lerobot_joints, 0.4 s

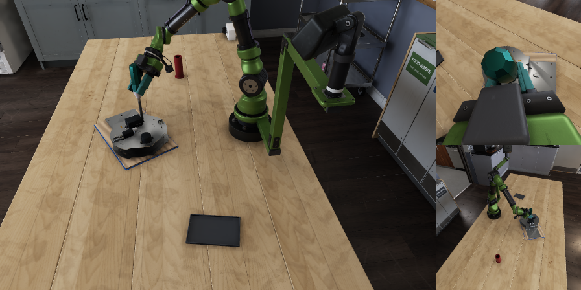R joints 27 12 -1 119 46 65 -131, 415 -37 191, 51 56 -65, 71 -70 -6, 38. Camera 250 957 765, -9 -75 -65, -99 13 0
{"j1.pos": 26.5, "j2.pos": 11.9, "j3.pos": -1.4, "j4.pos": 118.8, "j5.pos": 45.8, "j6.pos": 65.3, "j7.pos": -130.6, "grip.pos": 40}

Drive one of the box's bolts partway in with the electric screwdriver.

{"j1.pos": 24.1, "j2.pos": 9.9, "j3.pos": -0.9, "j4.pos": 119.0, "j5.pos": 44.5, "j6.pos": 60.7, "j7.pos": -125.9, "grip.pos": 30}
